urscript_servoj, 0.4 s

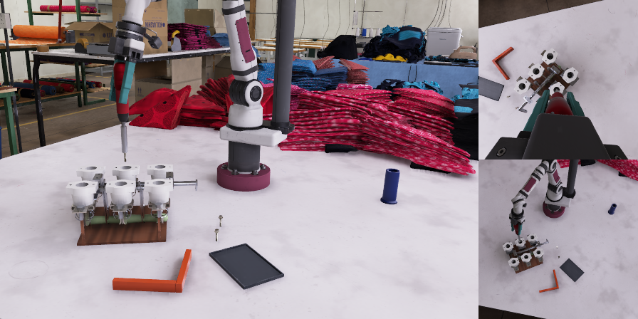R joints 23 9 95 -19 72 -25, 385 -162 311, 25 -9 -96, -33 -95 0, 35. Camera 1215 547 495, -87 -40 -30, -43 90 3
servoj([0.4070, 0.1510, 1.6558, -0.3306, 1.2608, -0.4315])
rq_move(145)

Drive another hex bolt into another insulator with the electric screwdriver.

servoj([0.4036, 0.1586, 1.7140, -0.3045, 1.1807, -0.4026])
rq_move(176)
